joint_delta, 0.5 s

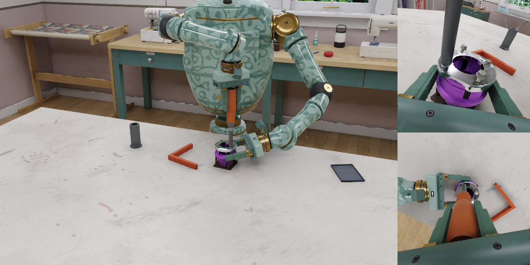R joints 110 -8 -104 52 -103 101 -5, 552 64 234, 0 1 -100, 53 -85 -1, 34. L joints 43 33 -59 76 -54 44 -111, 526 49 50, 25 -94 -21, -97 -26 0, 80. Torso joints 293. Base. Camera 1846 183 705, -90 -16 -40, -17 99 -1

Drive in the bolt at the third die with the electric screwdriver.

R534605510655500496549467 L499500501499501501498488 B500500500
